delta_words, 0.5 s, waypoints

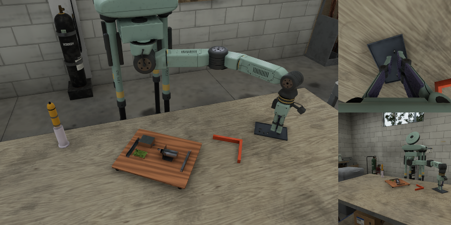R 493 738 904, 0 100 0, -58 0 -81, 12. Base. Camera 779, -1 58 81, 100 1 0

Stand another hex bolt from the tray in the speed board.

R right 7 down 13 near 5 cw 3
